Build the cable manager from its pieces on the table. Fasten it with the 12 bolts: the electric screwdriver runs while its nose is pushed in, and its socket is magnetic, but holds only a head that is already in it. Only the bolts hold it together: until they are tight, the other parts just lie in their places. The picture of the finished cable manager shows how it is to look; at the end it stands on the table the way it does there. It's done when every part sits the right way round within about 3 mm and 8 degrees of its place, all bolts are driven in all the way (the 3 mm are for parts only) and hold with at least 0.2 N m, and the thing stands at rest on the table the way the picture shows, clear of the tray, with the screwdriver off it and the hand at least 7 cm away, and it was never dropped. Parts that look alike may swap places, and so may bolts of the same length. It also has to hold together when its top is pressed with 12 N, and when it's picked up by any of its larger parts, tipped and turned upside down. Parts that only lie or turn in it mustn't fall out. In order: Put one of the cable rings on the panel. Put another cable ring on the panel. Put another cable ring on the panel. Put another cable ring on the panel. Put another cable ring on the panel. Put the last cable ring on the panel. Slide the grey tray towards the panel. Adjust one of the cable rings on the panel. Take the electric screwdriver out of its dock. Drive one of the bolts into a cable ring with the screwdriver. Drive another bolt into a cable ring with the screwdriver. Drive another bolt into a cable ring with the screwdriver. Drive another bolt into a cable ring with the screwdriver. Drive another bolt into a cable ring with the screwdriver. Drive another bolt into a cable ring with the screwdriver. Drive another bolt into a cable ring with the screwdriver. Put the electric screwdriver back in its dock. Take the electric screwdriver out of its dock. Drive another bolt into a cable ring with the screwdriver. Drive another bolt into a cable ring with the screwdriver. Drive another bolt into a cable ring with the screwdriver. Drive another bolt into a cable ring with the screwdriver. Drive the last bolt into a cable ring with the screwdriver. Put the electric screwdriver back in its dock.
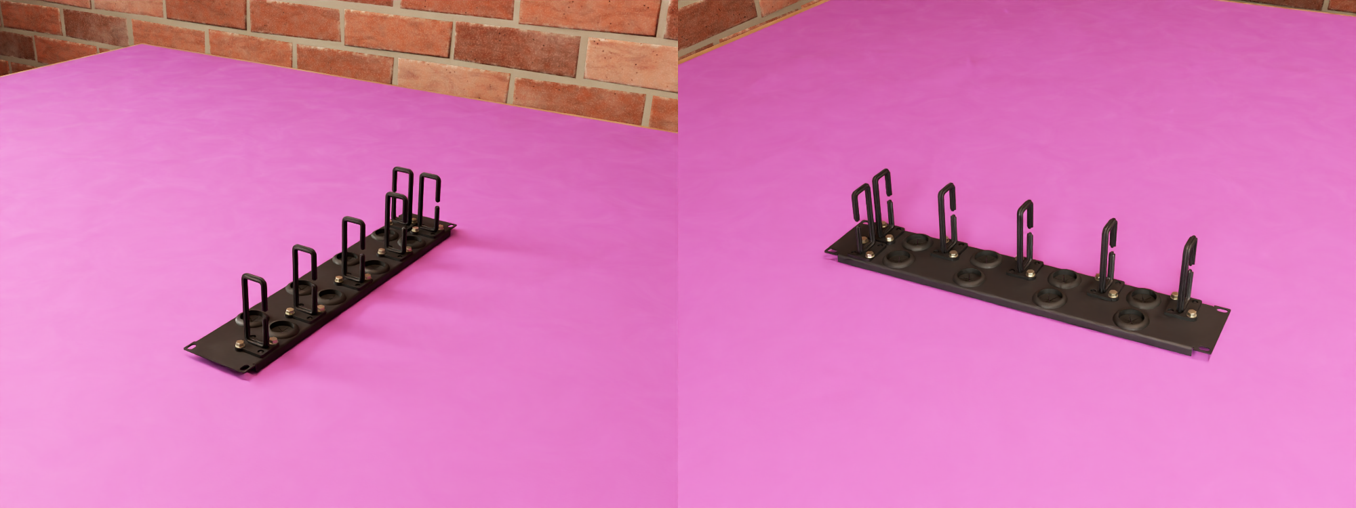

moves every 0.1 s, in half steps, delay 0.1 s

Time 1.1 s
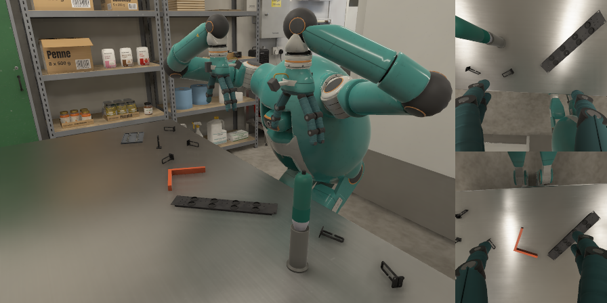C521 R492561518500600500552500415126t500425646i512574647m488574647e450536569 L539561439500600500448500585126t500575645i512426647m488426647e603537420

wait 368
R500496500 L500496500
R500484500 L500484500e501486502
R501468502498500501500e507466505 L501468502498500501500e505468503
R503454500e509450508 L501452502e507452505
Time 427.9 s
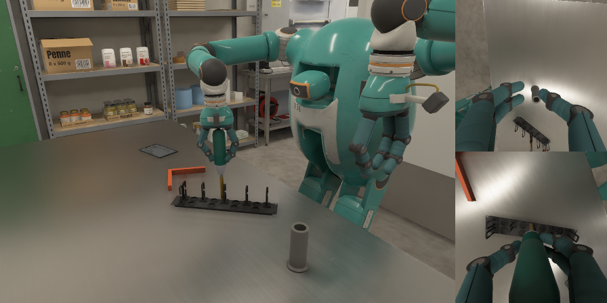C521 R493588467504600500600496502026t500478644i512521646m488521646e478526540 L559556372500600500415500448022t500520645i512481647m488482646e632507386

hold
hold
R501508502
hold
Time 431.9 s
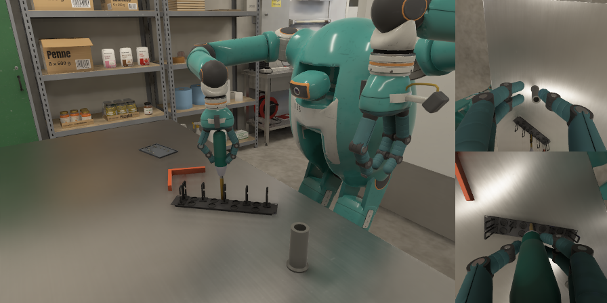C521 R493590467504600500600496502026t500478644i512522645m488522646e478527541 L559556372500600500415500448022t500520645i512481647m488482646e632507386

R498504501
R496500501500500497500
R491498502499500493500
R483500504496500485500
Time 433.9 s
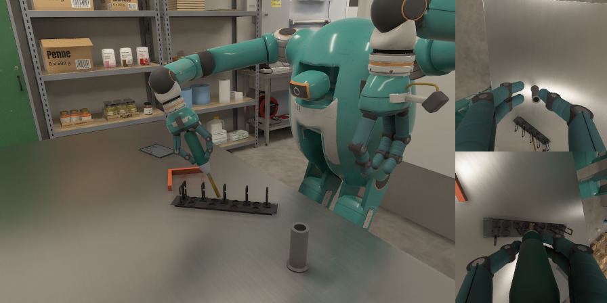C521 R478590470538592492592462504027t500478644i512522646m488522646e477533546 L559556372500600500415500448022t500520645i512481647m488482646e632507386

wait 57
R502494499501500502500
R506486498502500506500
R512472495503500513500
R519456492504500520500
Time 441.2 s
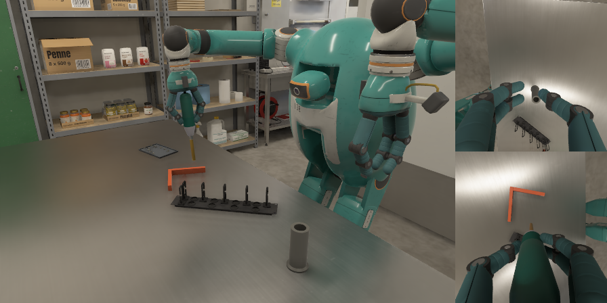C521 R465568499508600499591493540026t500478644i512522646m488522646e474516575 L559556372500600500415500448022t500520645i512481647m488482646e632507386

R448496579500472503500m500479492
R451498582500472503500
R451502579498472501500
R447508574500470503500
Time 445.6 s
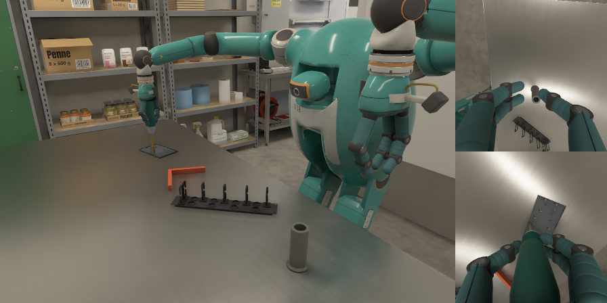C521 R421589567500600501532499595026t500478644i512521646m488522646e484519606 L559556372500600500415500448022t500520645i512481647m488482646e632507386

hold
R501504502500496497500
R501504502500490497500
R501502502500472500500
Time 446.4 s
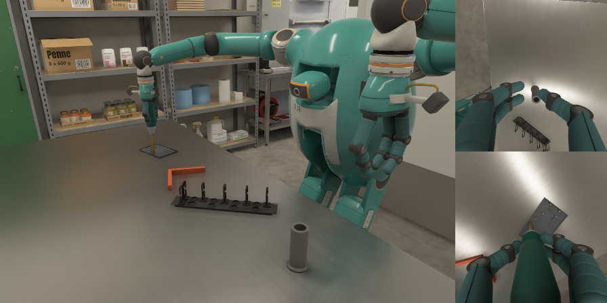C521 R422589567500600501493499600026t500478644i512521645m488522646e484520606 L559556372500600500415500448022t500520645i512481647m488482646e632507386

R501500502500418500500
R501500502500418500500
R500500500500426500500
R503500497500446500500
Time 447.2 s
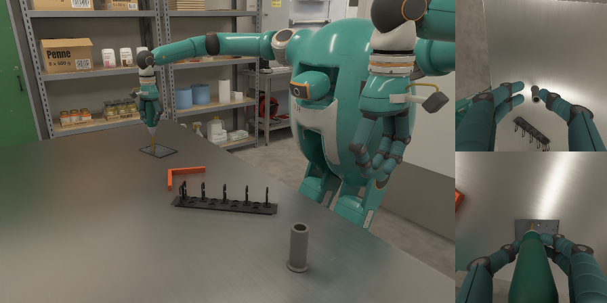C521 R423589567499600501420498560026t500478644i512521645m488522646e485520608 L559556372500600500415500448022t500520645i512481647m488482646e632507386

R527500486499490498500
R531500485
R529500484
R521500488500500500500
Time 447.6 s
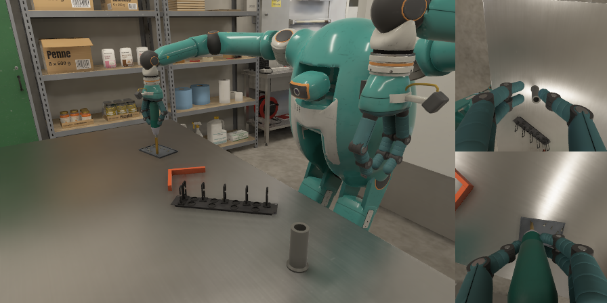C521 R428589565499600501414499552026t500478644i512521645m488522646e487519610 L559556372500600500415500448022t500520645i512481647m488482646e632507386

R514500491
R507500496
hold
hold
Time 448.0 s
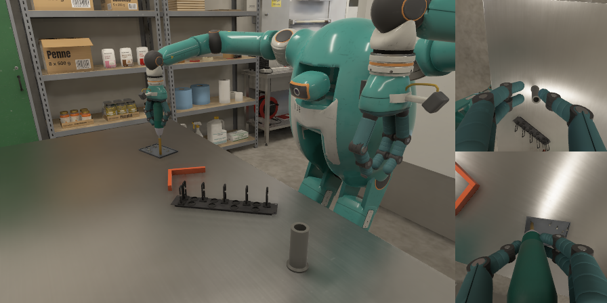C521 R431589563498600501414498552026t500478644i512521645m488522646e487518611 L559556372500600500415500448022t500520645i512481647m488482646e632507386

hold
Re501528502
hold
hold
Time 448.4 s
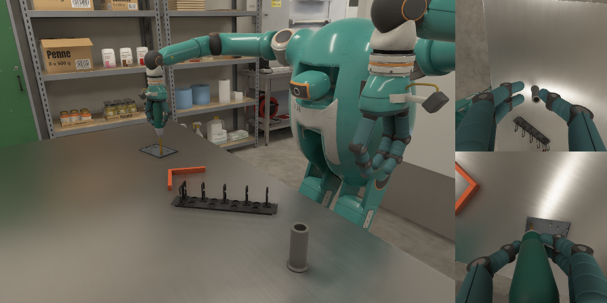C521 R431589563499600501414499552026t500478644i512521645m488522646e487520611 L559555372500600500415500448022t500520645i512481647m488482646e632507386

hold
hold
hold
hold
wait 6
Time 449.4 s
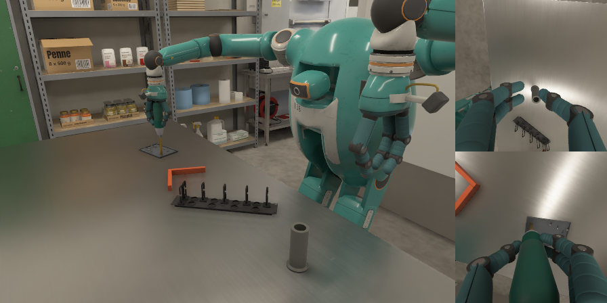C521 R431589563499600501414499552026t500478644i512521645m488522646e488521611 L559556372500600500415500448022t500520645i512481647m488482646e632507386

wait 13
R502500499
R503500495
R506500492
R508500491500498500500
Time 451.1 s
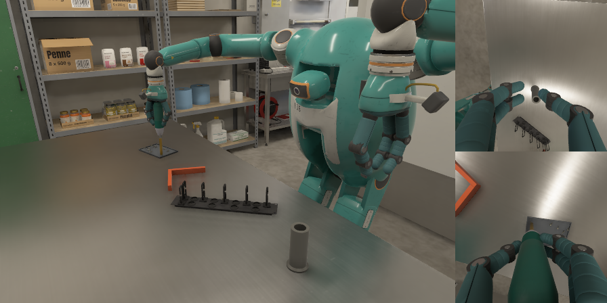C521 R432589562499600501415498552026t500478644i512521645m488522646e488521611 L559556372500600500415500448022t500520645i512481647m488482646e632507386

R508500491500494500500
R508500494499488498500
R504500499500482497500
R501498502502478499500
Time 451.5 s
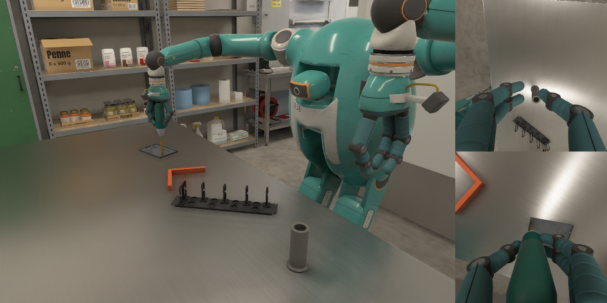C521 R433589561499600501411499545026t500478645i512521645m488522646e488521611 L559556372500600500415500448022t500520645i512481647m488482646e632507386

R501494502500478500500
R503488503499484498500
R504478507
R502470512498506501500
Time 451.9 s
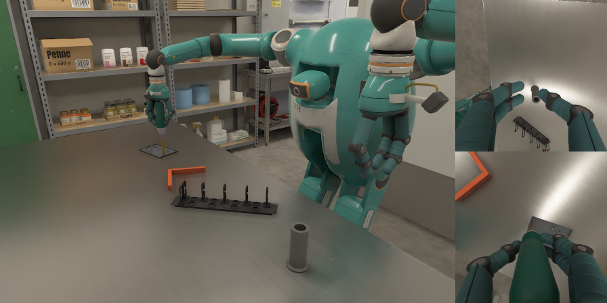C521 R434588561499600501406499534026t500478644i512521646m488522646e488521612 L559556372500600500415500448022t500520645i512481647m488482646e632507386

R500470516496522501500
R500474518494536499500
R497482521493550501500
R495488519493560501500
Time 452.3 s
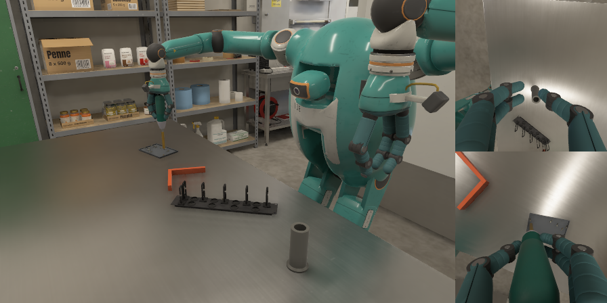C521 R434582565499600498414500552026t500478644i512521646m488522646e490517615 L559556372500600500415500448022t500520645i512481647m488482646e632507386

R497490521493564501500
R497490521492566499500
R498490523490566498500
R498490520490566498500
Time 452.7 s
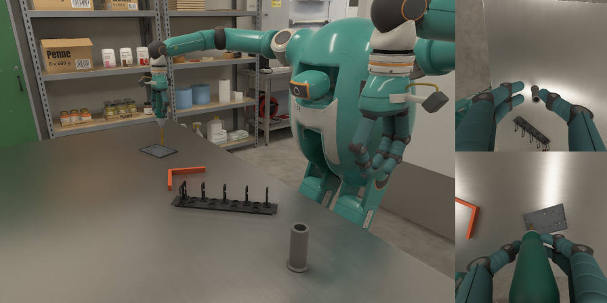C521 R433581569497600493448505585026t500478644i512521646m488522646e493515618 L559556372500600500415500448022t500520645i512481647m488482646e632507386

R498490520490564498500
R498492517489566496500
R498492517488566495500
R500494516488566495500
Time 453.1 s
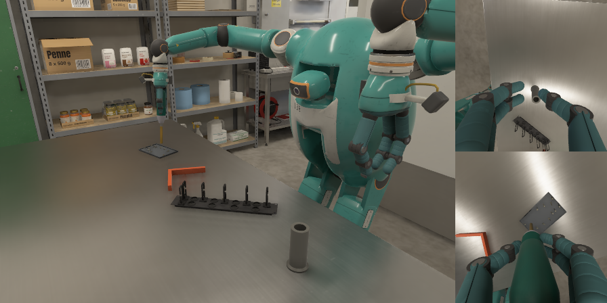C521 R432579573495599487495513599026t500478644i512521646m488522646e497512622 L559556372500600500415500448022t500520645i512481647m488482646e632507386

R500496516486566493500
R503496516487564490500
R501496517487564490500
R503496516487564490500
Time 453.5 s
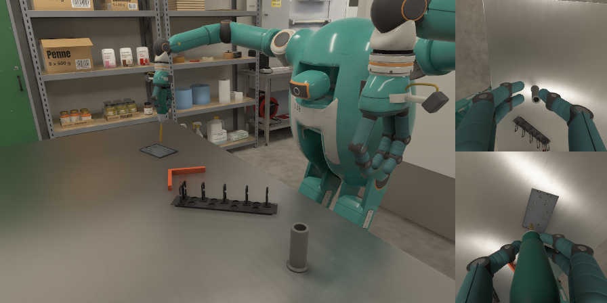C521 R432579577492598480548522585026t500478644i512521646m488522646e501508625 L559556372500600500415500448022t500520645i512481647m488482646e632507386

R503496513485564489500
R503496513485562489500
R503498513484562487500
R505498512483562486500
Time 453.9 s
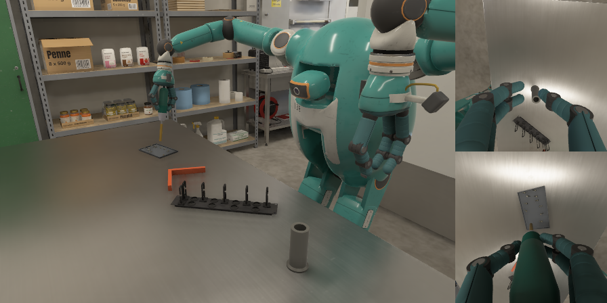C521 R432578579490596474579524556026t500478644i512522646m488522646e503505626 L559556372500600500415500448022t500520645i512481647m488482646e632507386

R505498509483562486500
R506498511482560484500
R506500511480560482500
R506502511479560481500
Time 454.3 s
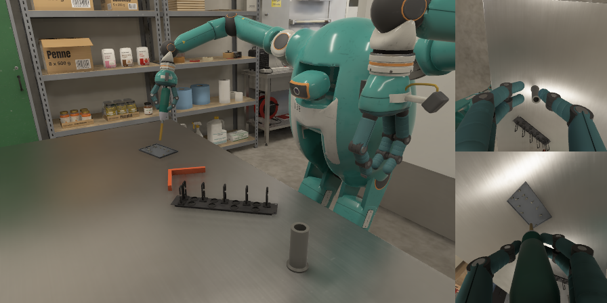C521 R433579581487593466598518512026t500478644i512522646m488522646e506502628 L559556372500600500415500448022t500520645i512481647m488482646e632507386

R508504509479560481500
R508504509478558479500
R509504508477556478500
R509506508477556478500
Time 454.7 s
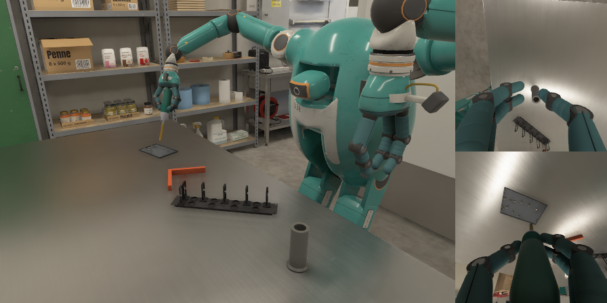C521 R435580583484589458594501467026t500478644i512522646m488522646e509498629 L559556372500600500415500448022t500520645i512481647m488482646e632507386

R512508508477556475500
R513510510474552475500
R513510510474552475500
R513512510473550473500
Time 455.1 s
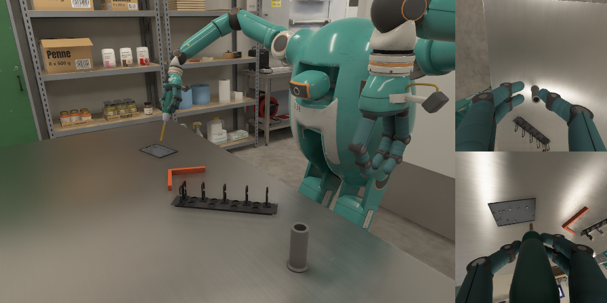C521 R437582585481584449571476434026t500478644i512521646m488522646e511496629 L559556372500600500415500448022t500520645i512481647m488482646e632507386

R515514511470550473500
R514518514469548471500
R516520513467546470500
R516524516465542470500
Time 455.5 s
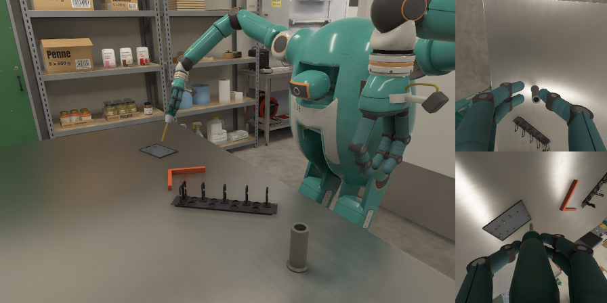C521 R440586587477575438536448423026t500478644i512521646m488522646e512495630 L559556372500600500415500448022t500520645i512481647m488482646e632507386

R517528520462540469500
R517534530459536472500
R516542541456530474500
R515548547457524479500e477570503
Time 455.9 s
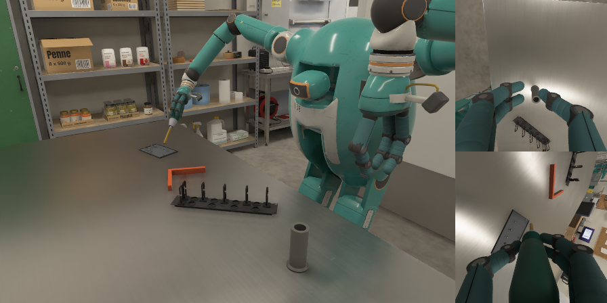C521 R443592592473561426501423436026t500478645i512521646m488522646e511501631 L559556372500600500415500448022t500520645i512481647m488482646e632507386

R514554545462518485500
R511550535470512491500
R509540524480506498500
R507534512492502499500
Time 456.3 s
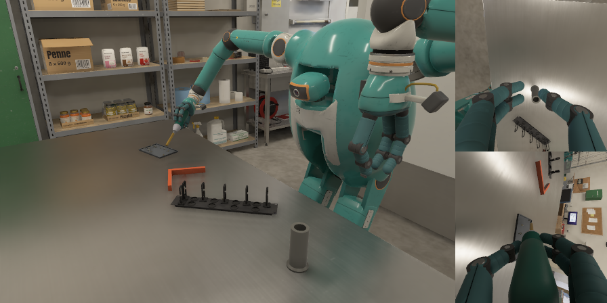C521 R446603601469543415486410459026t500478645i512521646m488522646e507517632 L559555372500600500415500448022t500520645i512481647m488482646e632508386

R501522502497502500500
R499510496
hold
hold
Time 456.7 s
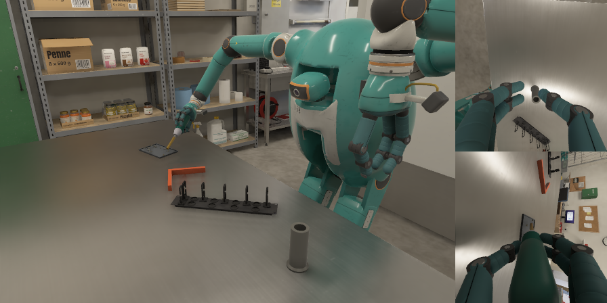C521 R446607601468541415486409462026t500478645i512521646m488522646e506524632 L559556372500600500415500448022t500520645i512481647m488482646e632508386

hold
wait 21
R499498498
R497498490
R495500478
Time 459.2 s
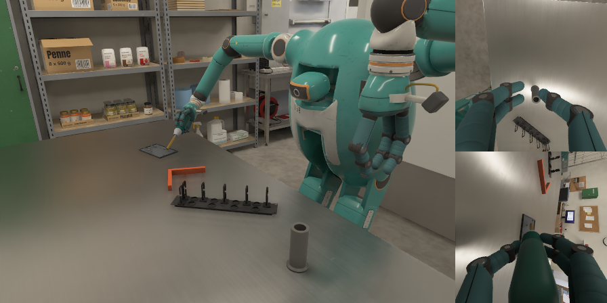C521 R446607601468541415486409461026t500478645i512521646m488522646e506524632 L559556372500600500415500448022t500520645i512481647m488482646e632508386

R493502469502498499500
R493502469
R493506479
R495510488
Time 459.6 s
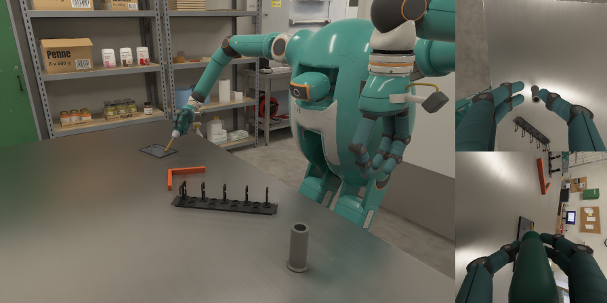C521 R444608595469542415486409461026t500478645i512521646m488522646e505523631 L559556372500600500415500448022t500520645i512481647m488482646e632508386

R494510492
R492506491
R495502488
R498500488
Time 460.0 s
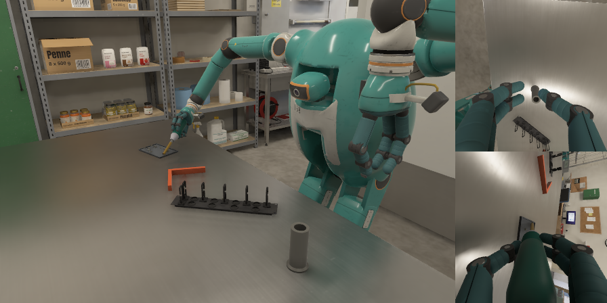C521 R443610593469542415486409461026t500478645i512521646m488521646e505526630 L559556372500600500415500448022t500520645i512481647m488482646e632508386

R500498487
R500498487
R500498490
R498500491
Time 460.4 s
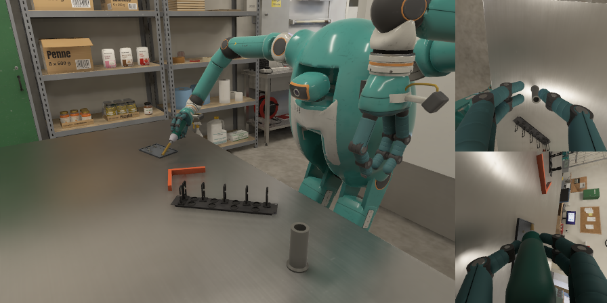C521 R443610590469542415486409461026t500478645i512521646m488521645e504525630 L559556372500600500415500448022t500520645i512481647m488482646e632508386

R498500494m500480493
R496502495501498502500
R497502497506494513500
R499502496510486528500
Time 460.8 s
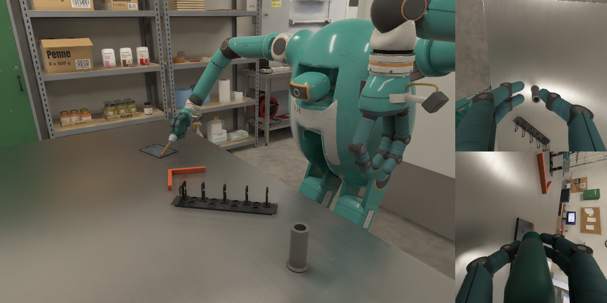C521 R442611589469542415490409459026t500477645i512521645m488521645e504526630 L559556372500600500415500448022t500520645i512481647m488482646e632508386

R499502496517478546500
R499502496521474550500e497500497
R501500494510486525500
R499496493496504493500m500481493
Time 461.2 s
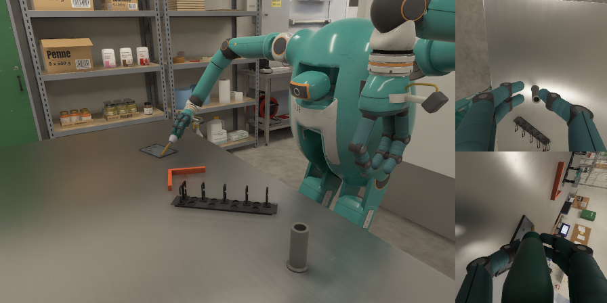C521 R442611589469542415521416451026t500477645i512521645m488521645e504526630 L559555372499600500415499448022t500520645i512481647m488482646e632507386

R505502493485520460500
R501496492479528443500
R499494493477532434500
R498496494475534432500
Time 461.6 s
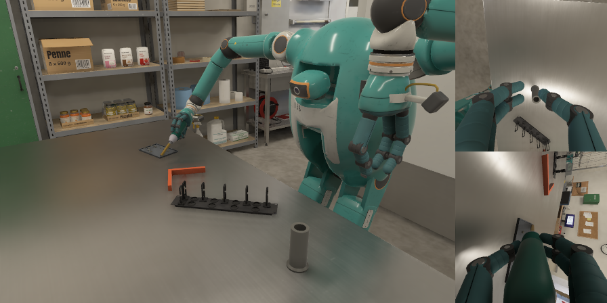C521 R443610589469542415480409463026t500477645i512521645m488521645e504525630 L559556372500600500415500448022t500520645i512481647m488482646e632507386

R496498495474534431500
R496498495478530438500
R496500495
R496500498500498503500
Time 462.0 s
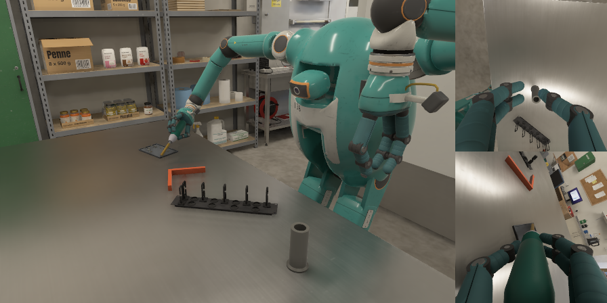C521 R442610589468542415442421482026t500477645i512521645m488521645e503525629 L559556372500600500415500448022t500520645i512481647m488482646e632507386

R497502497511482535500
R497504497521470557500
R499502496526466569500
R501500494527464571500t500526488
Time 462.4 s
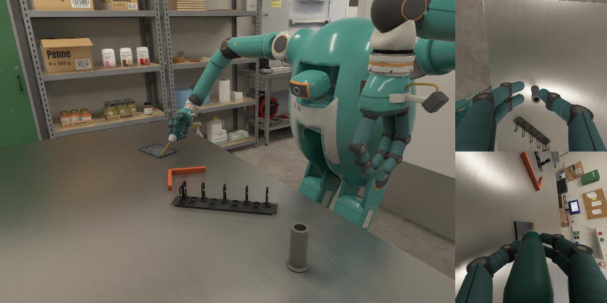C521 R442611589469542415477410464026t500477645i512521645m488521645e504526629 L559556372500600500415500448022t500520645i512481647m488482646e632507386

R503500497527464571500
R502500499525466568500m500481494e500500500
R500500500521472557500
R498494501515480540500
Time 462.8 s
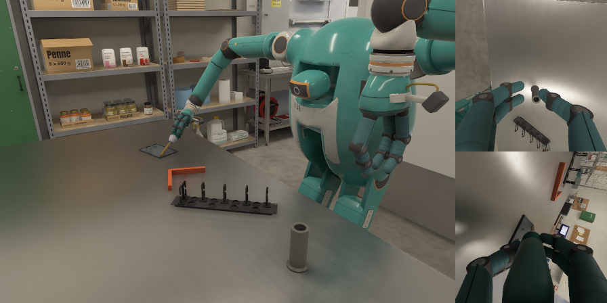C521 R442611589469542415531420449026t500477645i512521645m488521645e504526630 L559555372500600500415500448022t500520645i512481647m488482646e632507386

R498488504504496507500
R496478508492510478500
R499472511483522454500
R499470514479528443500
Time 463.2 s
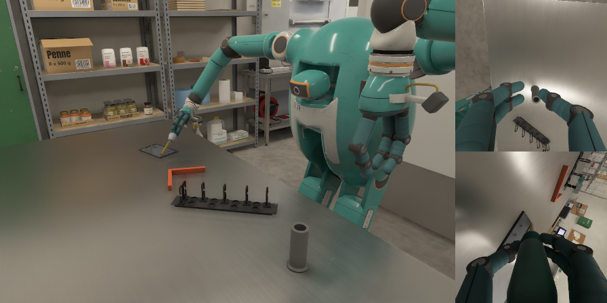C521 R442608590469542415526417450026t500477645i512521646m488521646e504525630 L559556372500600500415500448022t500520645i512481647m488482646e632507386

R497472513481528446500
R496476508485520460500
R498488504491510479500
R500496503496504493500
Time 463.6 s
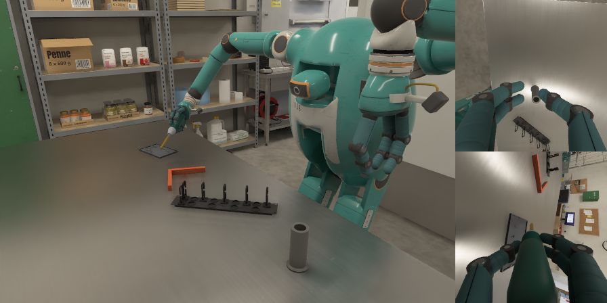C521 R441603592469542415487409460026t500477645i512521646m488521646e505520630 L559556372500600500415500448022t500520645i512481647m488482646e632507386

hold
hold
hold
hold
hold
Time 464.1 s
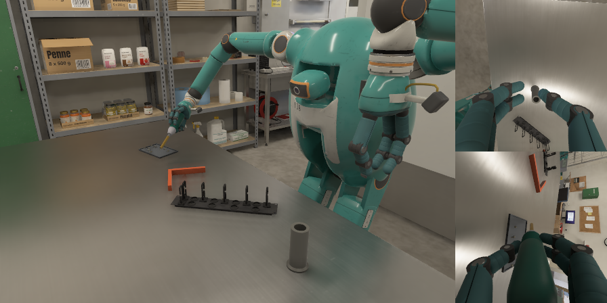C521 R441603592469542415485409461026t500477645i512521646m488521646e505520631 L559556372500600500415500448022t500520645i512481647m488482646e632507386

hold
hold
hold
hold
hold
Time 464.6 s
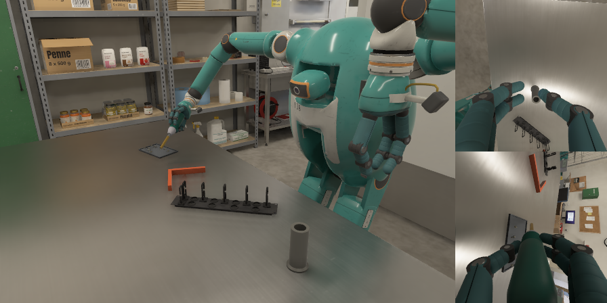C521 R441603592469542415485409461026t500477645i512521646m488521646e505520631 L559556372500600500415500448022t500520645i512481647m488482646e632507386

hold
hold
hold
hold
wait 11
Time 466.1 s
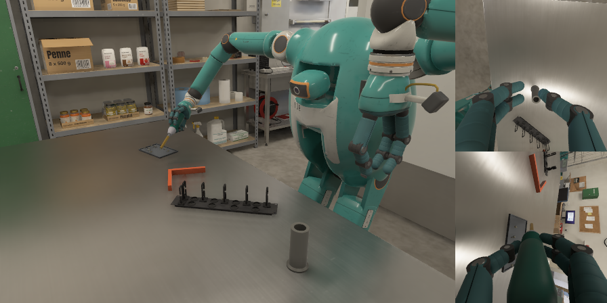C521 R441603592469542415485409461026t500477645i512521646m488521646e505520631 L559556372500600500415500448022t500520645i512481647m488482646e632507386

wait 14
Ri500481493
hold
hold
hold
hold
hold
hold
hold
Rt500527488
hold
hold
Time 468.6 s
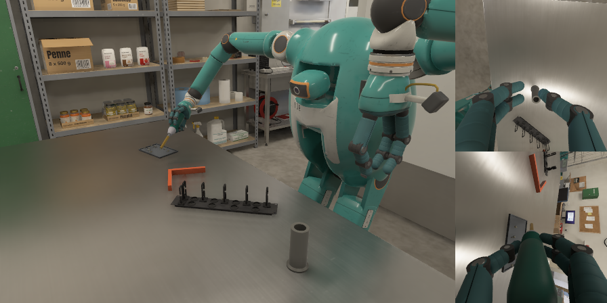C521 R441603592469542415485409461026t500477645i512521646m488521646e505520631 L559556372500600500415500448022t500520645i512481647m488482646e632507386

hold
hold
hold
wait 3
R502498499
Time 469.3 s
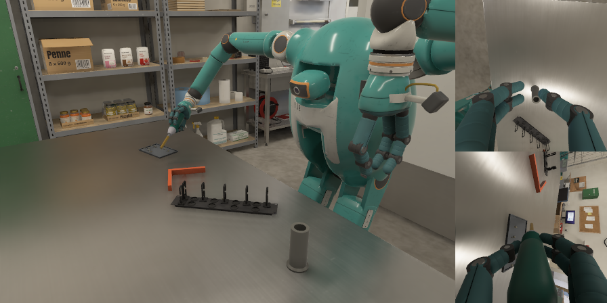C521 R441603592469542415485409461026t500477645i512521646m488521646e505520631 L559556372500600500415500448022t500520645i512481647m488482646e632507386

R502496490499496498500
R506492479498490494500
R514486460495478488500
R520480442493470485500
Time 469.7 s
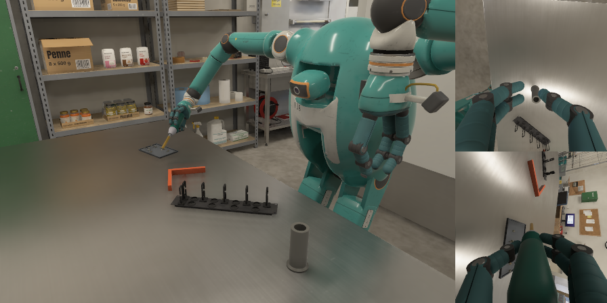C521 R442602589475542413485409461026t500477645i512521646m488521646e505520630 L559556372500600500415500448022t500520645i512481647m488482646e632507386

R525472427494462484500
R532466416493458482500
R540466413494456484500
R544472415499456486500
